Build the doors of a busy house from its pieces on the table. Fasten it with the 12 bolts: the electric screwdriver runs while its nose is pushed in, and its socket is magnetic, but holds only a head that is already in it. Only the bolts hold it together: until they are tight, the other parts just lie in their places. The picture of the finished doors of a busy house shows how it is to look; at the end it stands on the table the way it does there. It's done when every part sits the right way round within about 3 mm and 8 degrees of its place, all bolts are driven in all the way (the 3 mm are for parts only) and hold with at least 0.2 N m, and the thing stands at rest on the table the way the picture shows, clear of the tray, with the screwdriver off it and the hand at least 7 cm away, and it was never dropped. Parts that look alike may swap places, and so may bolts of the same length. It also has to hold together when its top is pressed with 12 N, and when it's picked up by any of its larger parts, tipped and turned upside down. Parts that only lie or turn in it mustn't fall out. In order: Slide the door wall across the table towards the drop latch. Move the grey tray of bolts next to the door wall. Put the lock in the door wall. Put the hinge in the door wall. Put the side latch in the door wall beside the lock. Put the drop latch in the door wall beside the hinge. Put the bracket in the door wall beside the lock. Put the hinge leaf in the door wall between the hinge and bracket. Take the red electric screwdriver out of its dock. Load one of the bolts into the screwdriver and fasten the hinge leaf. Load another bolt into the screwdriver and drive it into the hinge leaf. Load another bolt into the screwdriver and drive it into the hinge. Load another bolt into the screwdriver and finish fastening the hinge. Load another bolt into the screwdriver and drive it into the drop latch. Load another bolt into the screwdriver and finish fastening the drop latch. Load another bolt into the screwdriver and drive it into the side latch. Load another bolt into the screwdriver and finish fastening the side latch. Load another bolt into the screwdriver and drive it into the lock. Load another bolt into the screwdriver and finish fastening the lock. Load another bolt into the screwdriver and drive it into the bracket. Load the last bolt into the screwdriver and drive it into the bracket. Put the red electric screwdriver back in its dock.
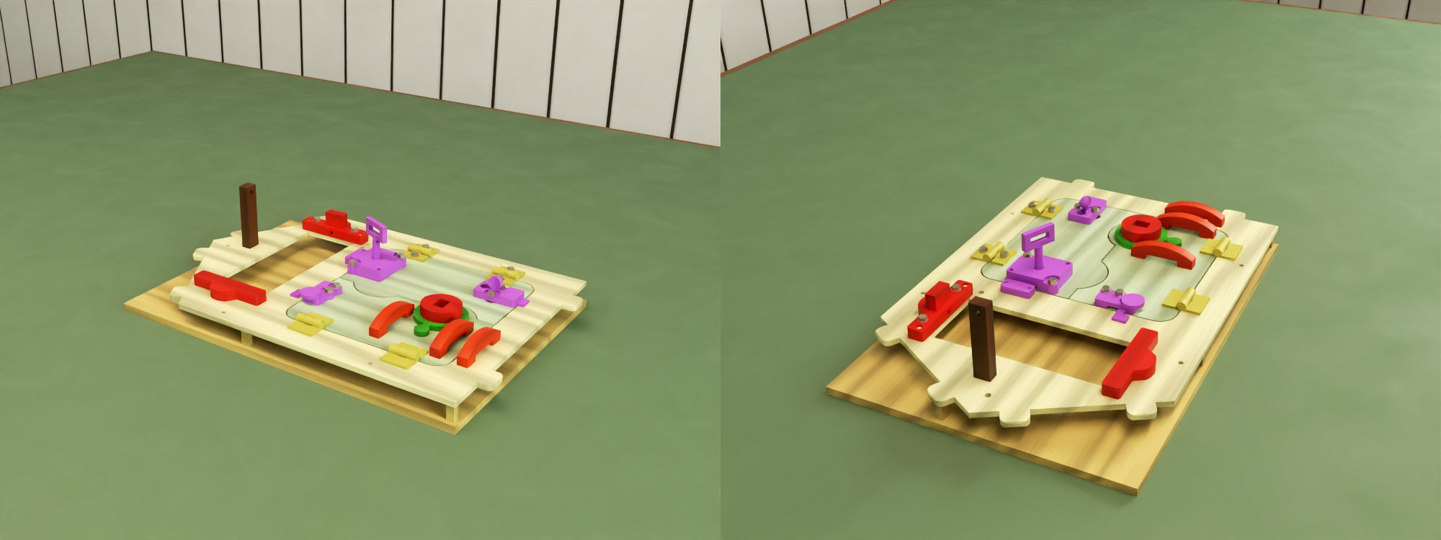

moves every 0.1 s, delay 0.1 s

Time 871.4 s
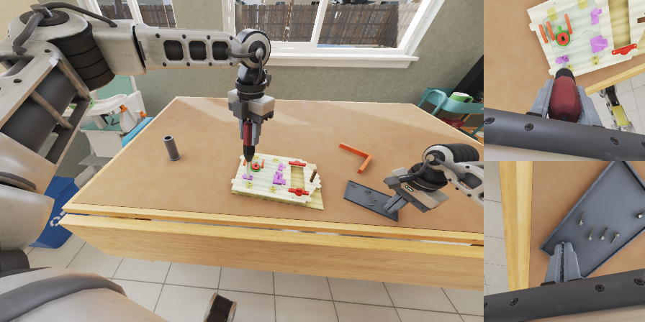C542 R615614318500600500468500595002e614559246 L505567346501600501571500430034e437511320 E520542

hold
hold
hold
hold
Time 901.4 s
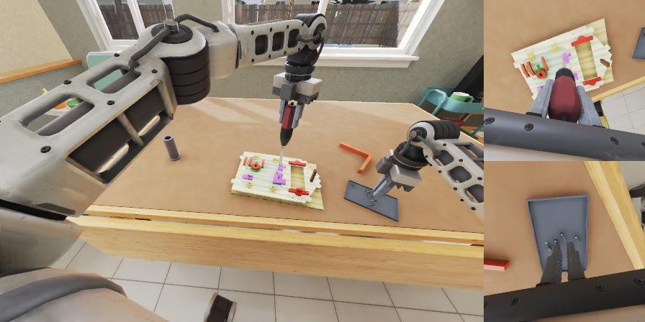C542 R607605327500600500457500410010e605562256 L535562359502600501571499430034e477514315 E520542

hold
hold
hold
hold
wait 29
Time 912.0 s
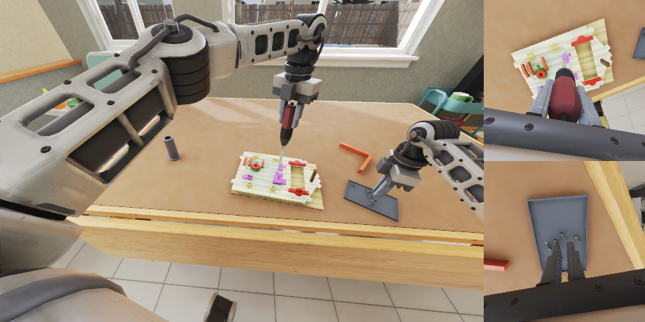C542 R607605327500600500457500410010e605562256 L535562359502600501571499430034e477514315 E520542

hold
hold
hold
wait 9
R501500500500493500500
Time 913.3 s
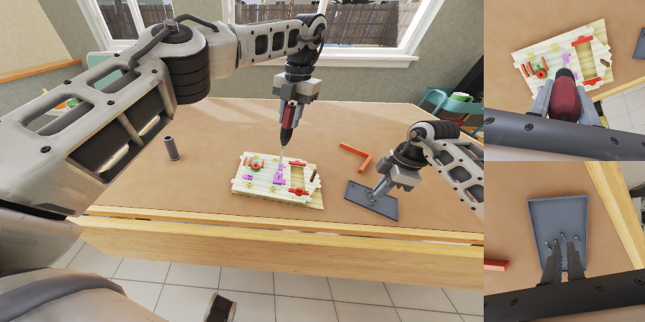C542 R607605327500600500457500410010e605562256 L535562359502600501571499430034e477514315 E520542

R501500500500484500500
R501500499500474500500
R500500499500465500504
R501499500500460500500
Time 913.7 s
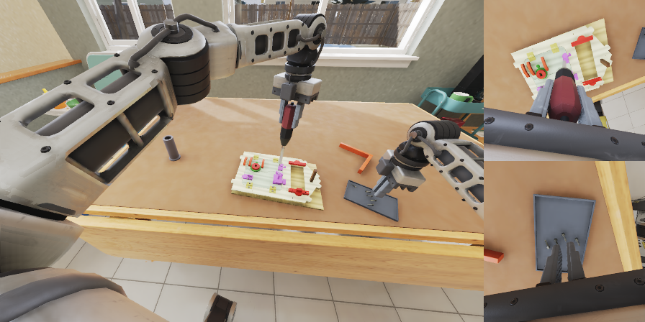C542 R607605327500600500485500401010e606561255 L535562359502600501571499430034e477514315 E520542

R501500499500459500500
R501500499500458500500
R501500500500458500504
R501500500500458500500
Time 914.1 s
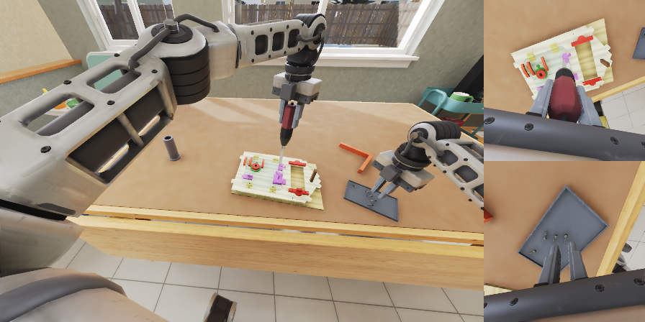C542 R607605327500600500539500408014e607559255 L535562359502600501571499430034e477514315 E520542

R501500499500458500503
R501499499500460500500
R501499499500462500500
R501500500500468500500
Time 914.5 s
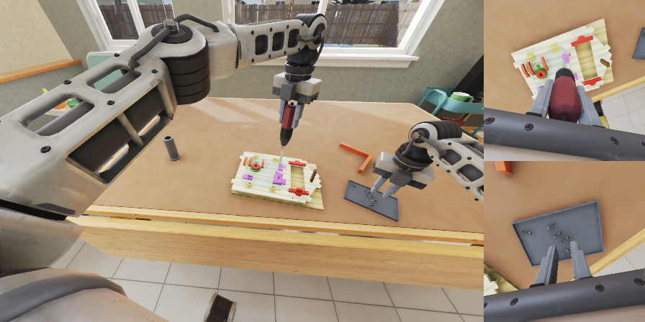C542 R607605327500600500585500448021e609557255 L535562359502600501571499430034e477514315 E520542

R501500500500477500500
R501500500500487501500
R501500499500495500505
R500500499500499500500
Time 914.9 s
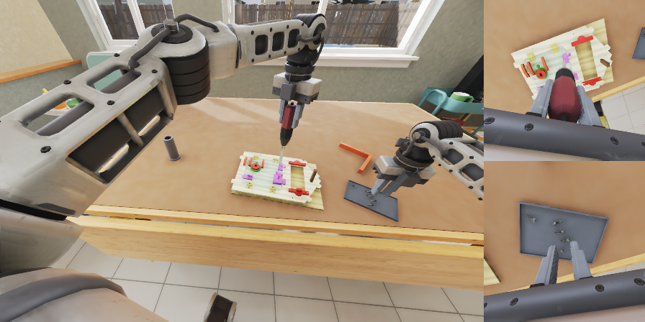C542 R608605327500600500598500481021e609556254 L535562359502600501571499430034e477514315 E520542

R500500500500500500497
hold
hold
hold
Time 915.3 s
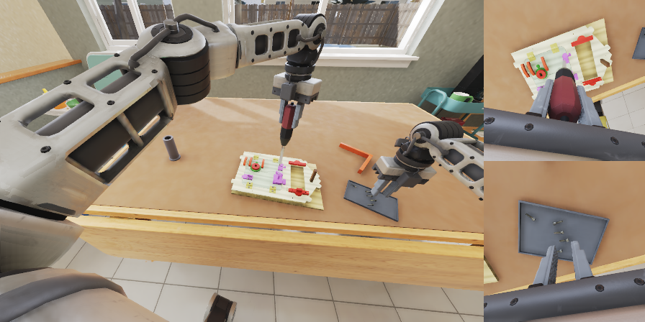C542 R608605326500600500598500482023e609556254 L535562359502600501571499430034e477514315 E520542

hold
hold
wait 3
R500502500
R500509499
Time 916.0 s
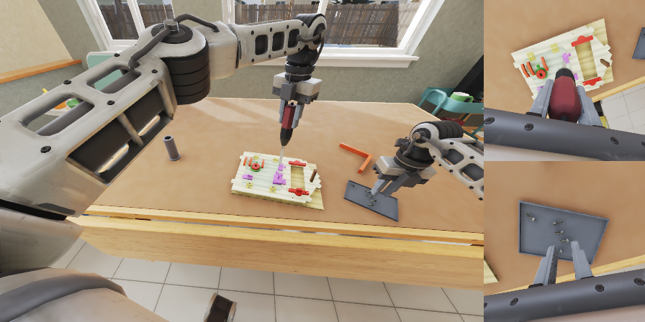C542 R608605327500600500598500482023e609556254 L535562359502600501571499430034e477514315 E520542

R499516499
R499517499
R499514500
R500510500
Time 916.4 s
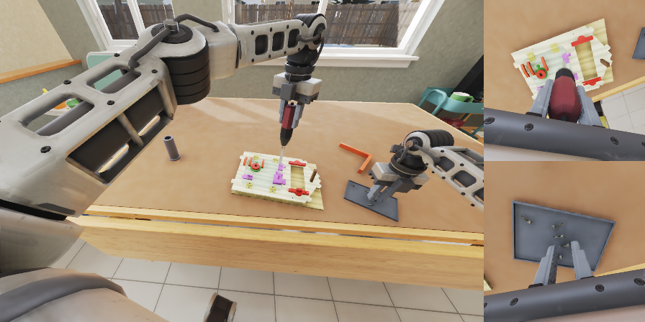C542 R608612326500600500598500482023e609558254 L535562359502600501571499430034e477514315 E520542

R500508500
hold
hold
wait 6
R500501499500500500477
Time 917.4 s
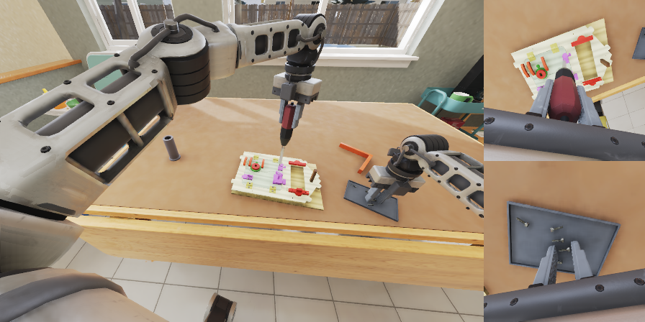C542 R608614326500600500598500482023e608559254 L535562359502600501571499430034e477514316 E520542

hold
hold
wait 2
R502500499
R504498498
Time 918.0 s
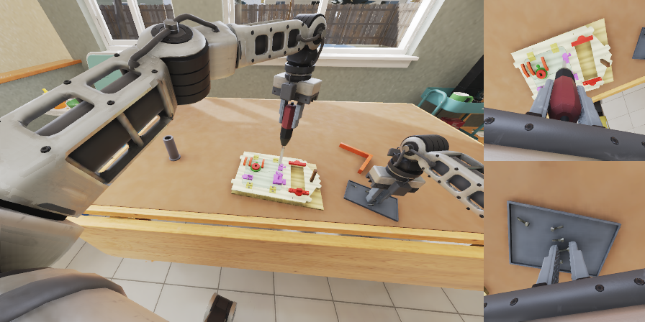C542 R608614326500600500598500482016e608559254 L535562359502600501571499430034e477514316 E520542

R507498496
R508498495
R508500494
R506501496
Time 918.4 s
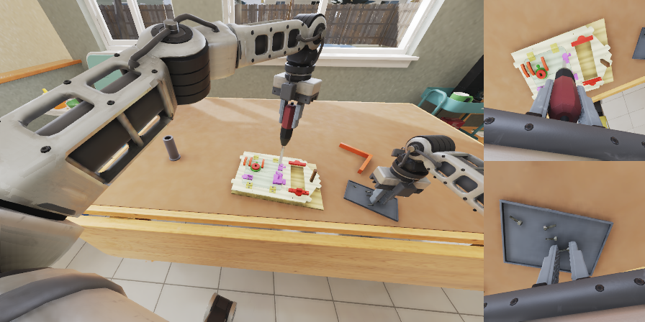C542 R611614324500600500598500482016e610559252 L535562359502600501571499430034e477514315 E520542

R503501498
R502500499500500500515
R501500499500500500507
hold
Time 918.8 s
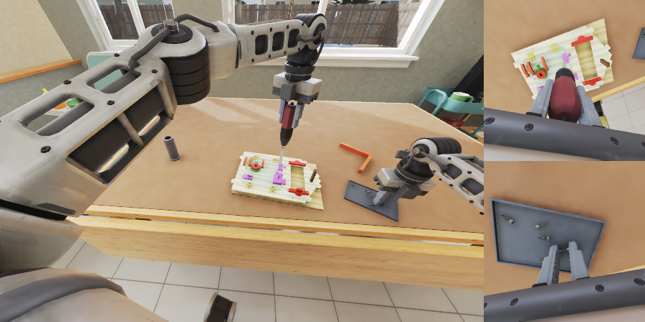C542 R612614324500600500598500482021e610559251 L535562359502600501571499430034e477514315 E520542

hold
hold
hold
hold
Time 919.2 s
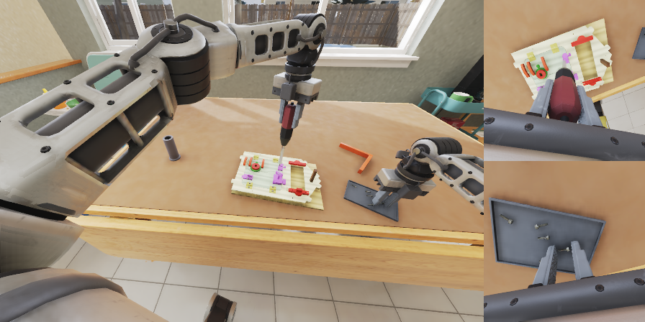C542 R612614323500600500598500482023e610559251 L535562359502600501571499430034e477514315 E520542

hold
hold
hold
hold
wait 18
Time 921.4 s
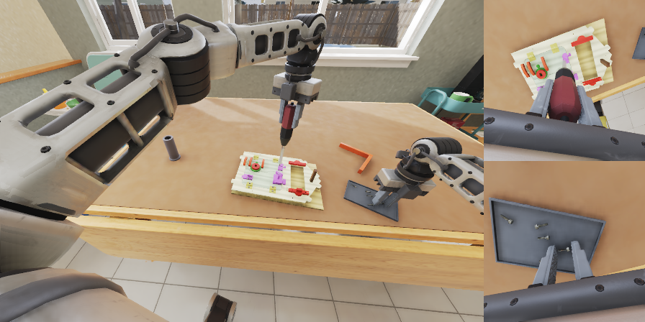C542 R612614323500600500598500482023e610559251 L535562359502600501571499430034e477514315 E520542

hold
R500499500
R500494500
R500488500500500500503
R500486500500507500500e500499500
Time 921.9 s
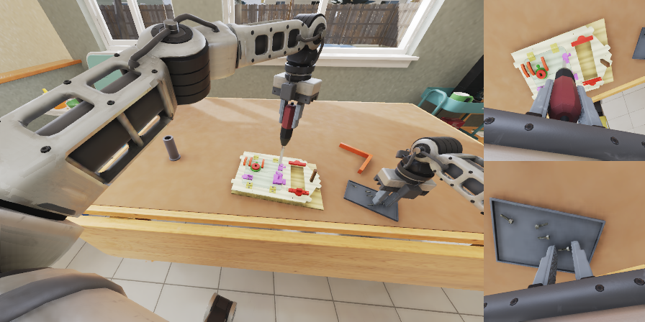C542 R612613323500600500598500482023e610558251 L535562359502600501571499430034e477514315 E520542

R500488500500517500495
R499492500500528500500
R499494500500536500490
R498496500500540500500
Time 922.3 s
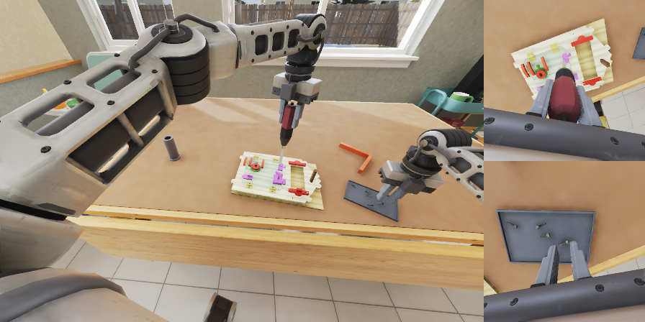C542 R612608324500600500591500459019e610558251 L535562359502600501571499430034e477514315 E520542

R498497500500541500500
R498497500500542500500
R498497500500542500495
R498497500500541500500
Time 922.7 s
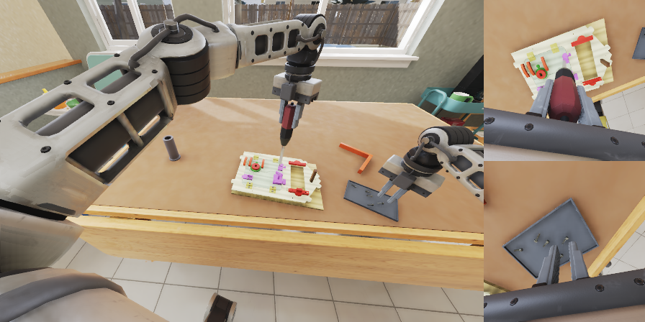C542 R611607324500600500551500414016e610559252 L535562359502600501571499430034e477514315 E520542

R498498500500539500500
R499498500500533500500
R499498500500526500500
R500498500500516500500
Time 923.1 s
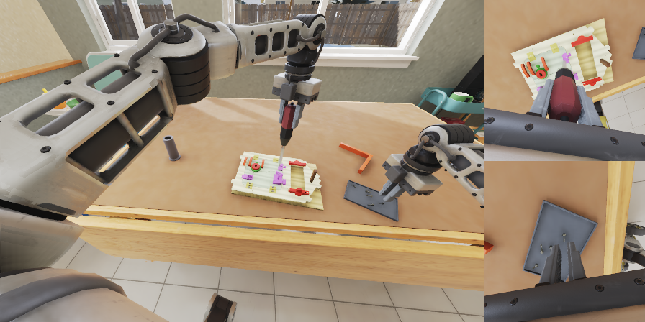C542 R611606324500600500496500400011e609560252 L535562359502600501571499430034e477514315 E520542

R500500500500506500503
hold
R500500499500500500496
hold
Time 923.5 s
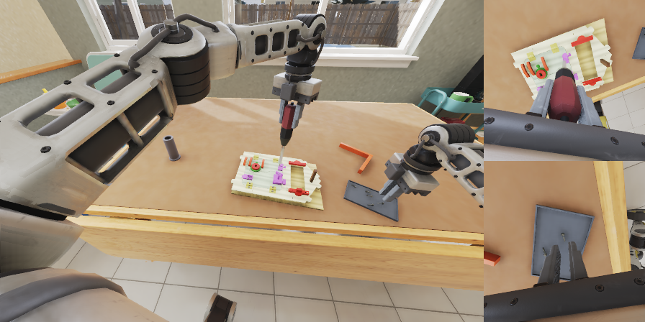C542 R611605324500600500482500402013e609561252 L535562359502600501571499430034e477514315 E520542

hold
hold
hold
hold
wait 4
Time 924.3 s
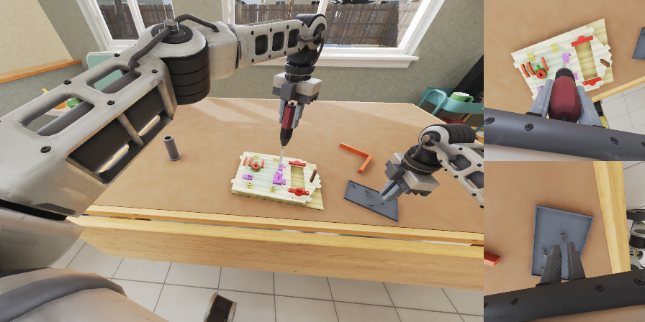C542 R611605324500600500482500402010e609561252 L535562359502600501571499430034e477514315 E520542

hold
hold
hold
hold
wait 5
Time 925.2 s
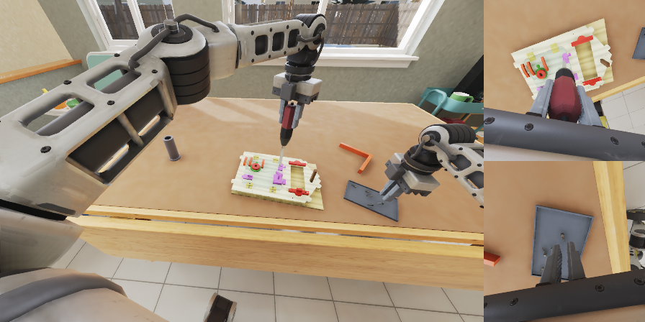C542 R611605324500600500482500402010e609561252 L535562359502600501571499430034e477514315 E520542

hold
hold
hold
hold
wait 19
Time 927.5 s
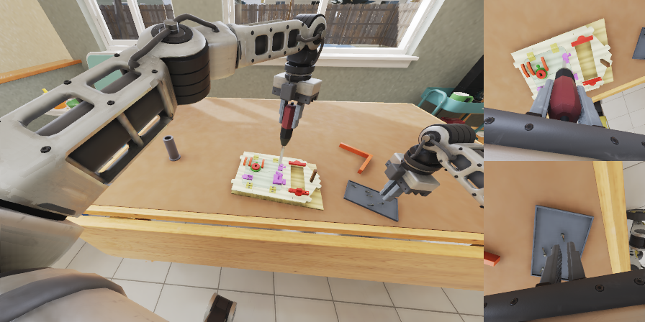C542 R611605324500600500482500402010e609561252 L535562359502600501571499430034e477514315 E520542

hold
hold
hold
hold
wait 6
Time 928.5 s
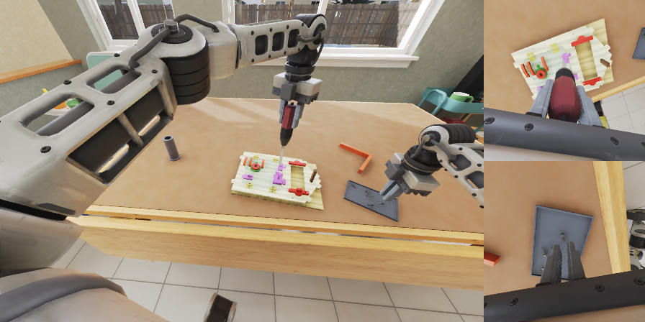C542 R611605324500600500482500402010e609561252 L535562359502600501571499430034e477514315 E520542

hold
hold
hold
hold
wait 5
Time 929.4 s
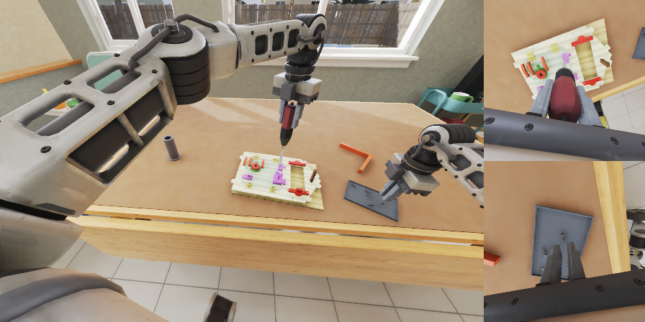C542 R611605324500600500482500402010e609561252 L535562359502600501571499430034e477514315 E520542

hold
hold
hold
hold
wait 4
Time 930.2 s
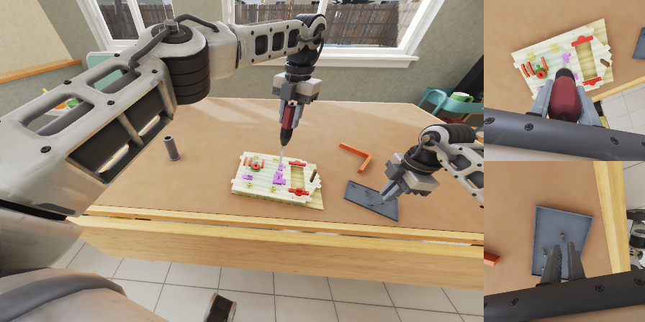C542 R611605324500600500482500402010e609561252 L535562359502600501571499430034e477514315 E520542

hold
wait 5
R500503500 L500500499
R500509501 L500501500
R499514501 L500502501
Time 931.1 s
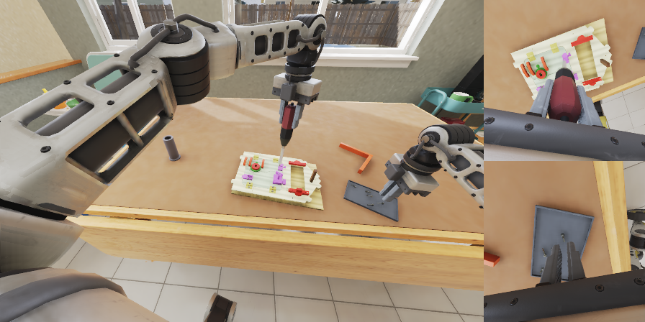C542 R611606324500600500482500402010e609561252 L535563359502600501571499430034e477514316 E520542

R498514500 L501502501
R498512500 L501501500
R499509501 L500501500
R500508500 L499501500
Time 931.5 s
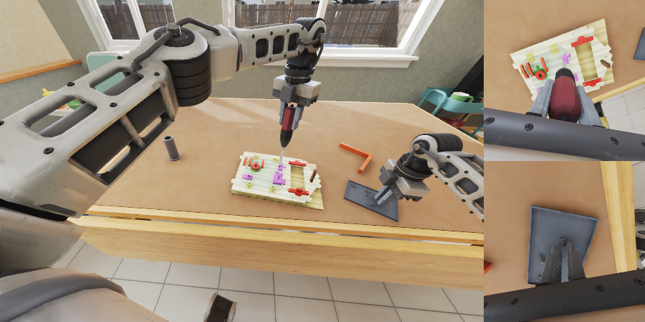C542 R610612324500600500482500402010e607563252 L535564360502600501571499430034e477515316 E520542

R500507499 L499501500
R500505499 L500501500
R500502500 L500501500
L500501500
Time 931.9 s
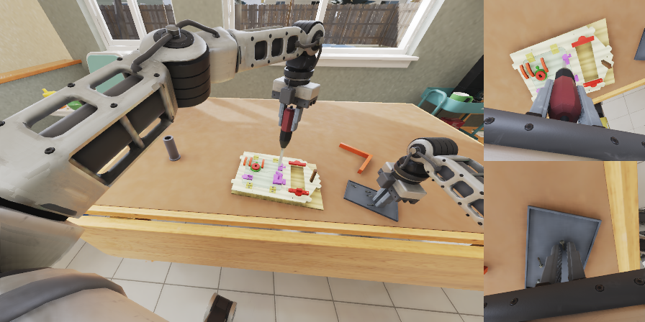C542 R610614324500600500482500402010e607564252 L535565360502600501571499430034e477515316 E520542

hold
hold
hold
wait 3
R500501500500500500490
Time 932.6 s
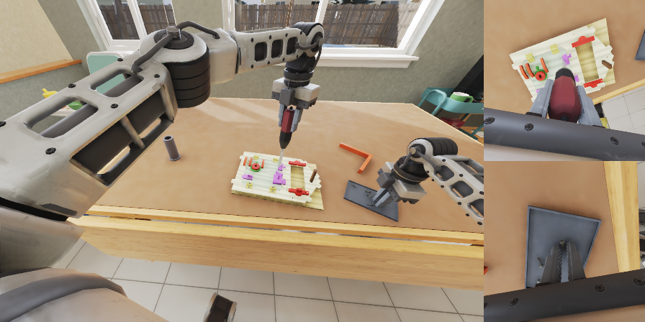C542 R610614324500600500482500402010e607564252 L535566360502600501571499430034e477516316 E520542

hold
L500500500
L500502500
L500503499
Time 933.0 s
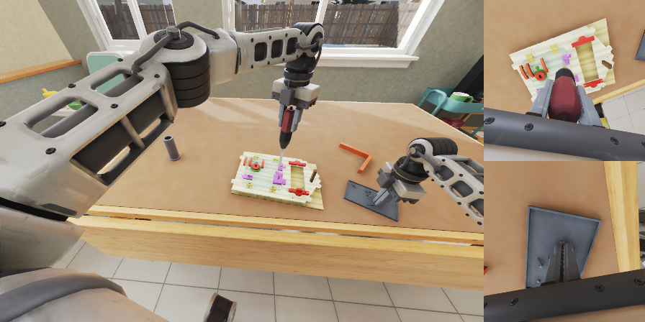C542 R610614324500600500482500402002e607564252 L535566360502600501571499430034e477516316 E520542

L500502500
L500503500
L500504500
L500506500
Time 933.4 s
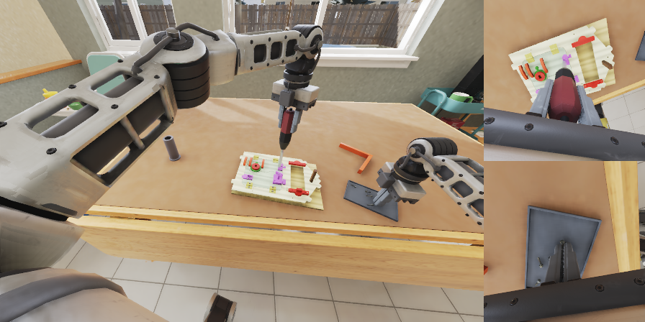C542 R610614324500600500482500402002e607564252 L535567360502600501571499430034e476516316 E520542

L500506500
hold
L500505500
hold
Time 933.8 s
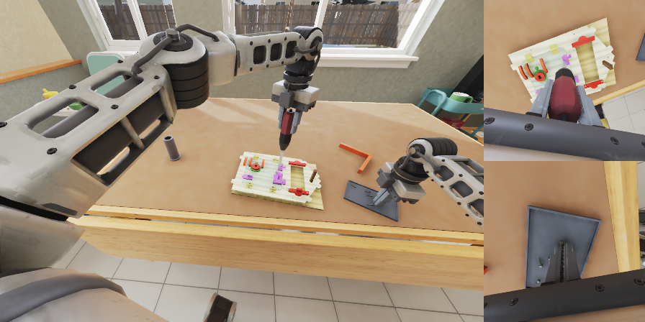C542 R610614324500600500482500402002e607564252 L535567360502600501571499430034e476516317 E520542

hold
hold
hold
hold
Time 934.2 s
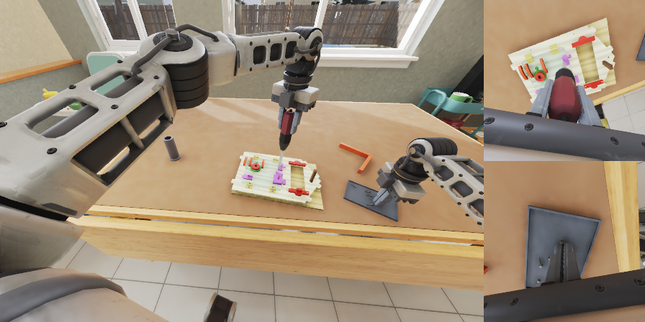C542 R610614324500600500482500402002e607564252 L535567360502600501571499430034e476516317 E520542

hold
hold
hold
hold
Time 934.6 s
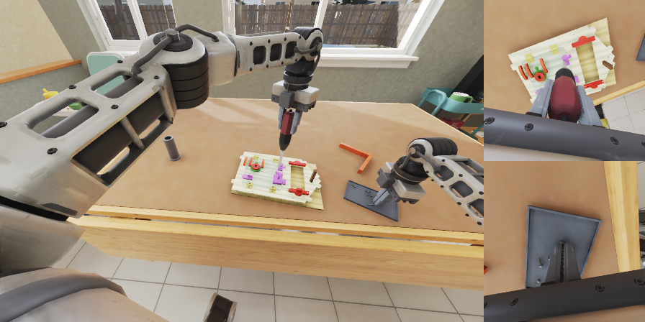C542 R610614324500600500482500402002e607564252 L535567360502600501571499430034e476516317 E520542

hold
hold
hold
hold
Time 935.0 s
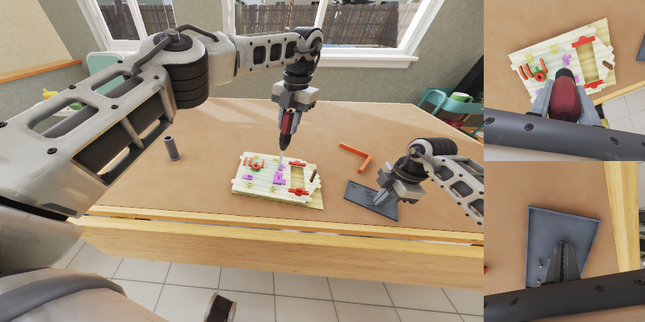C542 R610614324500600500482500402002e607564252 L535567360502600501571499430034e476516317 E520542

hold
hold
hold
hold
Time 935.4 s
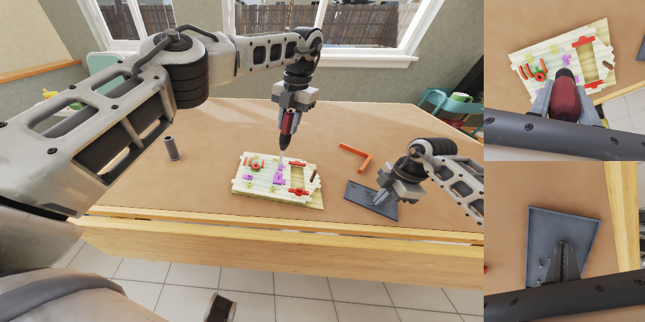C542 R610614324500600500482500402002e607564252 L535567360502600501571499430034e476516317 E520542

hold
hold
hold
hold
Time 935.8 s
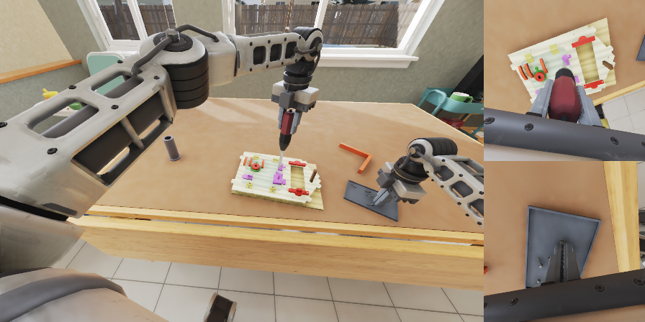C542 R610614324500600500482500402002e607564252 L535567360502600501571499430034e476516317 E520542

hold
hold
hold
hold
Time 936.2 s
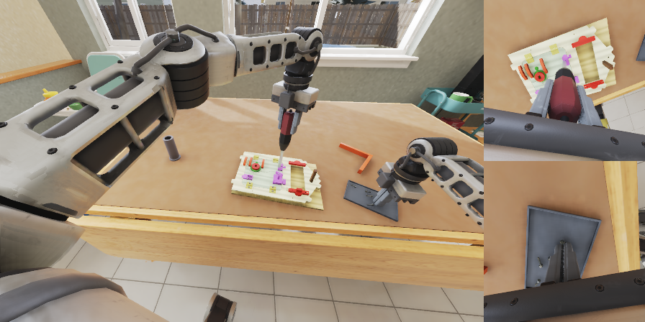C542 R610614324500600500482500402002e607564252 L535567360502600501571499430034e476516317 E520542

hold
hold
hold
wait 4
R500499500
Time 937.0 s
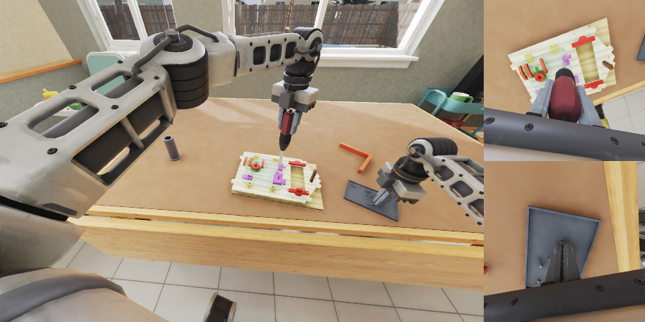C542 R610614324500600500482500402002e607564252 L535568360502600501571499430034e476516317 E520542

R500490500 L500504500
R499481501500497501500
R493479503502487503500 L500504500
R486484504503475505500e500498501
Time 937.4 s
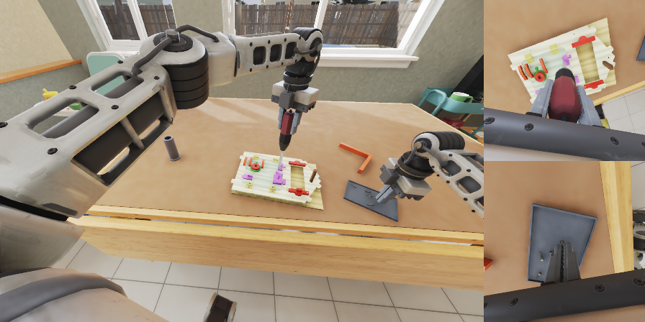C542 R610609324499600501486501401002e608563252 L535568360502600501571499430034e476516317 E520542

R481491505504467507500
R477497506505462508500 L500505500
R476499506506460508500
R477498506506460508500
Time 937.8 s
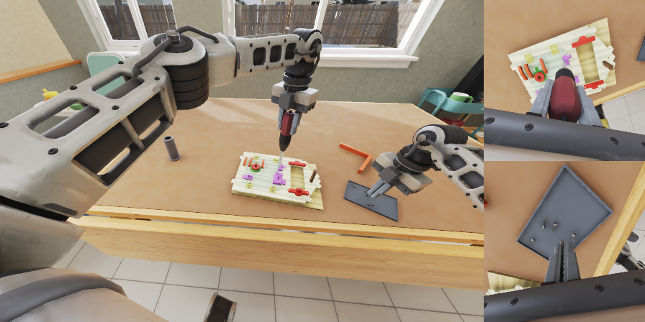C542 R601606326487599504536508407002e608562253 L535568360502600501571499430034e476517317 E520542

R477499506507461508500
R477499506509461508500
R476499505511461508500 L500504501
R476499505512461508500
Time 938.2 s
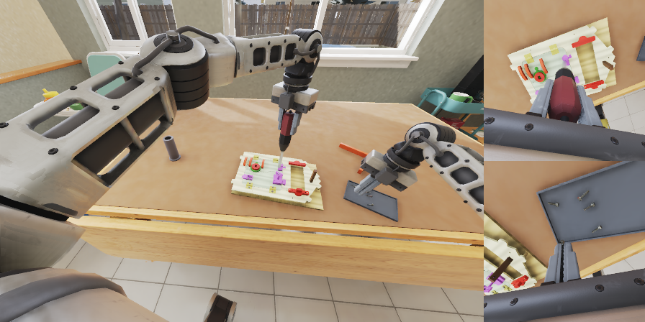C542 R590605329473596504580525445002e606562255 L535568360502600501571499430034e476517317 E520542

R477499505513462508500 L500505500
R478497505515462509500
R477497505516463509500
R477498506517463508500 L501505500
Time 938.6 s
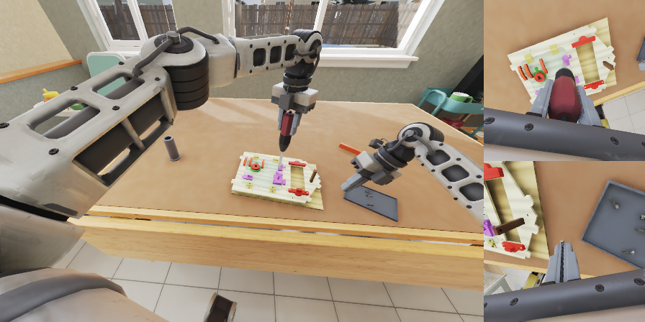C542 R580604331459591504591541503002e604563257 L535568360502600501571499430034e476517317 E520542

R477498506519464508500
R478498506520465508500 L500505500
R478498505521466508500e490507505 L500505500500501500500
R477498505523466508500
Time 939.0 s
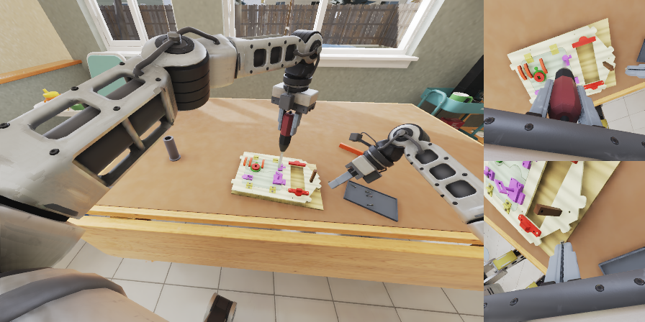C542 R569603333445583503564540566002e600565260 L535569360502600501571500430034e476517317 E520542

R478498506524467508500
R479498506524468508500
R479500505523470508500
R481503503520474507500
